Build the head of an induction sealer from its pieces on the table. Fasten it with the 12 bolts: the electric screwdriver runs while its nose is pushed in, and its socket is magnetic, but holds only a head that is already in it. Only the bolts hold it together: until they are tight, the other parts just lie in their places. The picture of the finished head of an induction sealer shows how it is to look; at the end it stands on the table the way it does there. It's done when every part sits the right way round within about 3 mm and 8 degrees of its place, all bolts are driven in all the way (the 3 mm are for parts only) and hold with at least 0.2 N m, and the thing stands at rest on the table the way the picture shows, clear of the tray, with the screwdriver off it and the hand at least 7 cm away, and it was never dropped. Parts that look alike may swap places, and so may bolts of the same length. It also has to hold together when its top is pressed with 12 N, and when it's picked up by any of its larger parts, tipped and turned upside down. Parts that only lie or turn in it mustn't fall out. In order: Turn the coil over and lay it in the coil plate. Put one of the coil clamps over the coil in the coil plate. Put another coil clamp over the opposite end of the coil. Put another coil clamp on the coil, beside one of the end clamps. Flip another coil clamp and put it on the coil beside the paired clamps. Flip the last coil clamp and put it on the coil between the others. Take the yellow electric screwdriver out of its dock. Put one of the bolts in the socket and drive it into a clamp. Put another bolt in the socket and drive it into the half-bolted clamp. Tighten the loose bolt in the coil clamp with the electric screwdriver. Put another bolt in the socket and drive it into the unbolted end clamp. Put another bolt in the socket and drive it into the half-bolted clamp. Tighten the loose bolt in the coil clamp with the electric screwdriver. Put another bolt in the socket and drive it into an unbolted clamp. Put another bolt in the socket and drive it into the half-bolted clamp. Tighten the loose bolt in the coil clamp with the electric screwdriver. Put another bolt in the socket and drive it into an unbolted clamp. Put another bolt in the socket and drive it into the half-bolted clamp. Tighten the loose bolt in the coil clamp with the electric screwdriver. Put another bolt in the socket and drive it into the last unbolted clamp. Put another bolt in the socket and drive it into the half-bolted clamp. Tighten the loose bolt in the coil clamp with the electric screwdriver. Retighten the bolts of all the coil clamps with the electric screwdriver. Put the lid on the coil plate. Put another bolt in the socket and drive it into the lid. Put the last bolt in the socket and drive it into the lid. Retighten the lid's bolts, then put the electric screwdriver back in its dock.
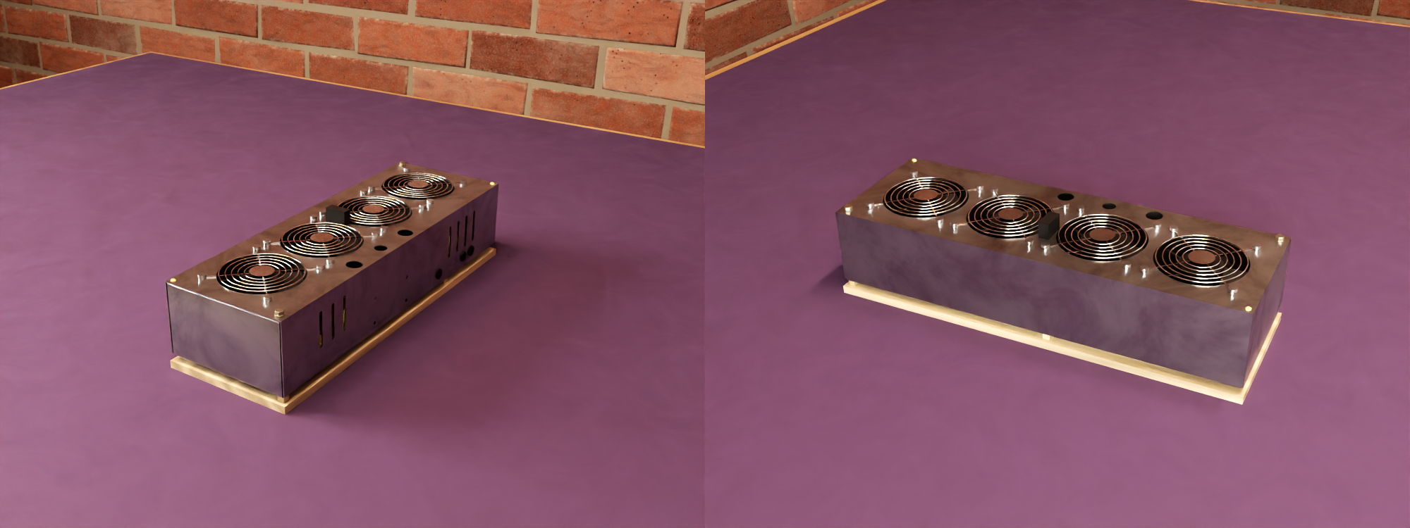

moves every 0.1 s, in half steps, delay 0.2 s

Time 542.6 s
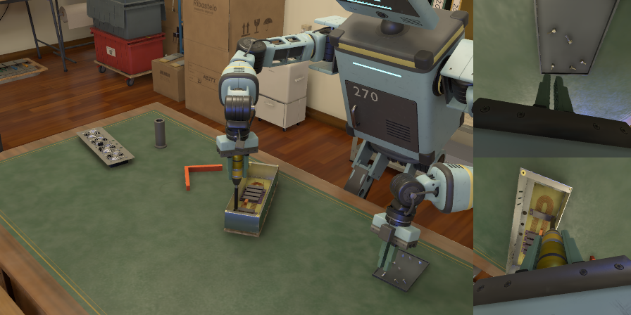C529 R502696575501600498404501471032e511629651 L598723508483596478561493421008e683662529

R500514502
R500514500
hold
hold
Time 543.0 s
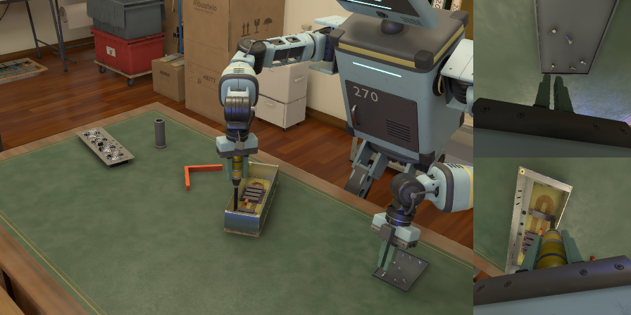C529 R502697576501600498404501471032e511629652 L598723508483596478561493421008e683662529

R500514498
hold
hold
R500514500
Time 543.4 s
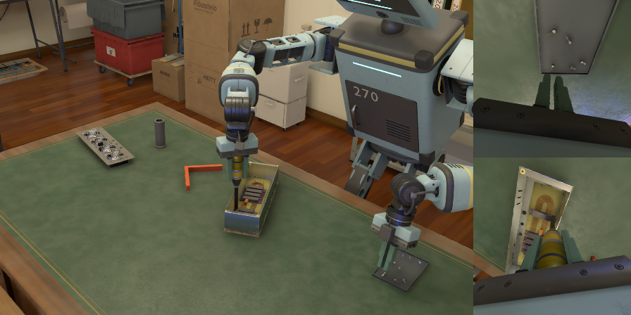C529 R502697575502600498404501471032e511629651 L598723508483596478561493421008e683662529

hold
hold
R500510500
R500512500
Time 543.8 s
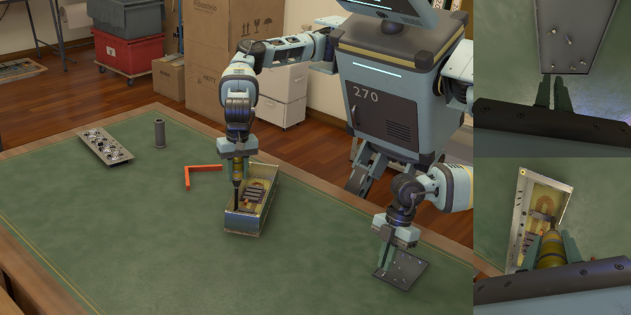C529 R502697575502600498404501471032e511630652 L598723508483596478561493421008e683662529

hold
hold
R500512502
hold
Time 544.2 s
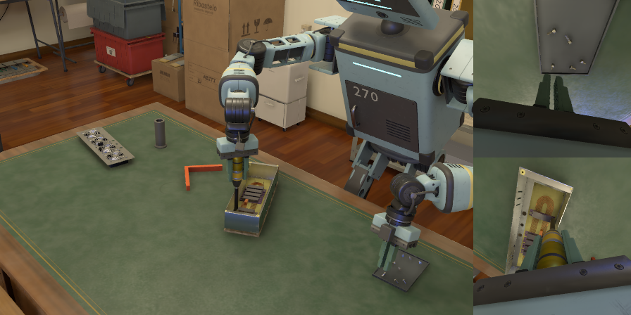C529 R502698575501600498404501471032e511630651 L598723508483596478561493421008e683662529

hold
hold
hold
hold
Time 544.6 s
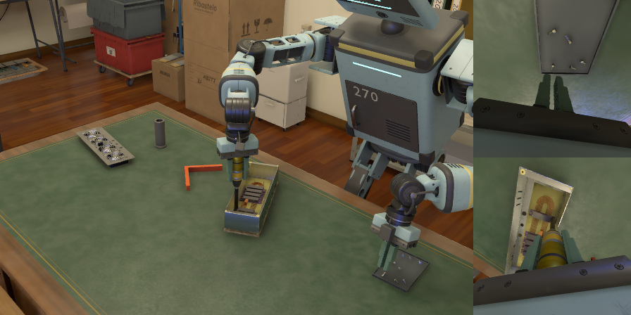C529 R502698575501600497404501471032e511630652 L598723508483596478561493421008e683662529

hold
hold
hold
R500506500
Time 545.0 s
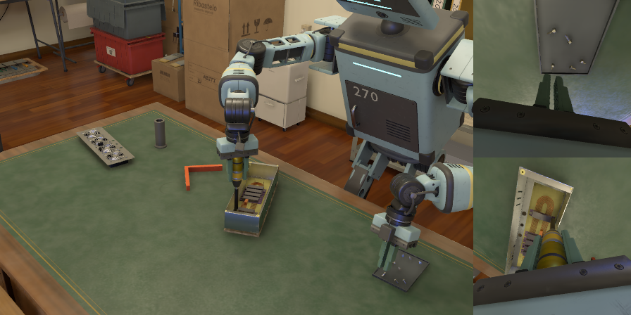C529 R502698575501600497404500471032e511630652 L598723508483596478561493421008e683662529

R498500500
R498498502
R500502502500500502500
R500508502
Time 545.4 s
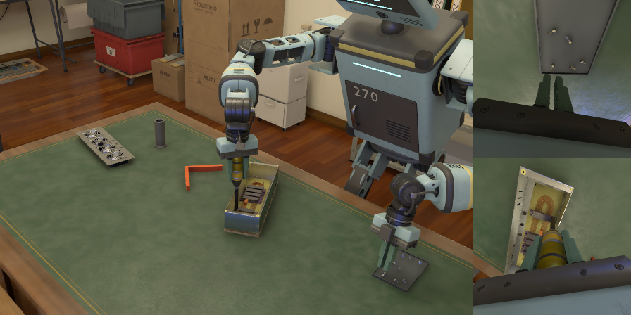C529 R502697575502600498405501470032e511629652 L598723508483596478561493421008e683662529

R500512500
R498514500
hold
hold
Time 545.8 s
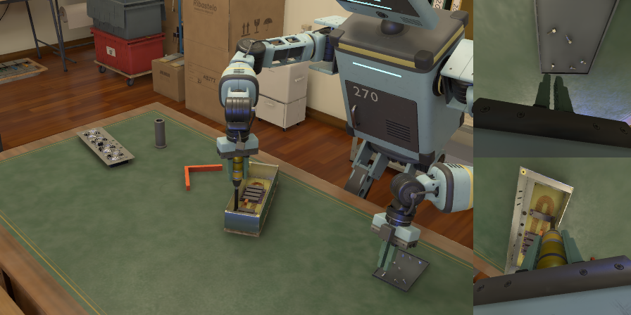C529 R502698575501600497405500470032e511630652 L598723508483596478561493421008e683662529

hold
R500504500
R500498500
R500498500
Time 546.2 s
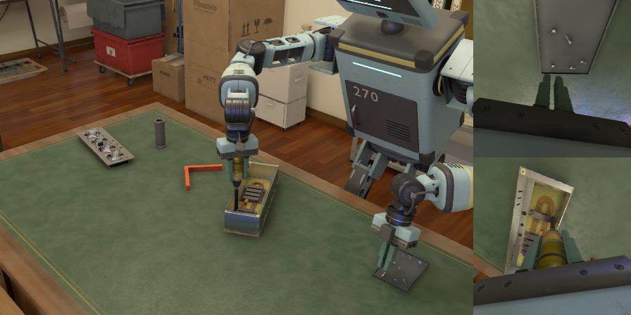C529 R502698575501600498405501470032e511630652 L598723508483596478561493421008e683662529

hold
hold
hold
hold
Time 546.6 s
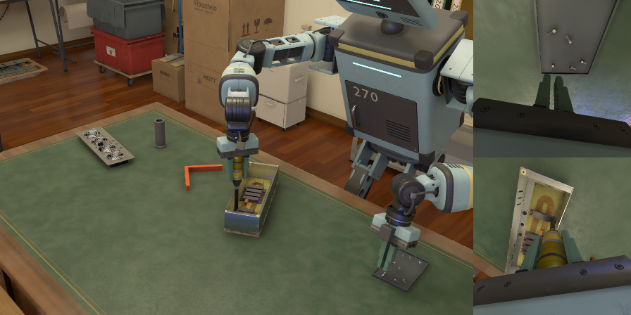C529 R502697575501600498405500470032e511629652 L598723508483596478561493421008e683662529

hold
hold
hold
hold
hold
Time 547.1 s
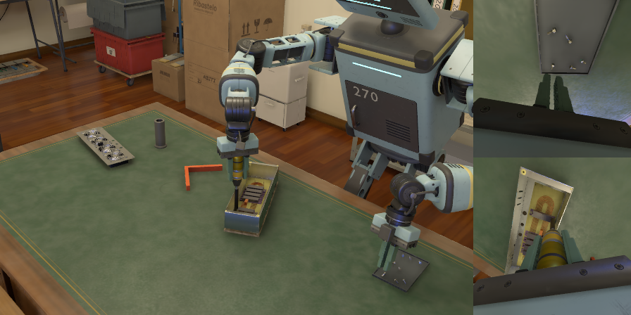C529 R503697575501600498405500470032e511629652 L598723508483596478561493421008e683662529

hold
hold
hold
hold
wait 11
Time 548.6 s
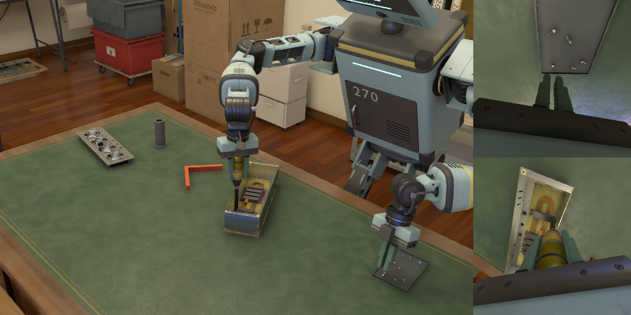C529 R503697575501600498405500470032e511629652 L598723508483596478561493421008e683662529

hold
hold
hold
hold
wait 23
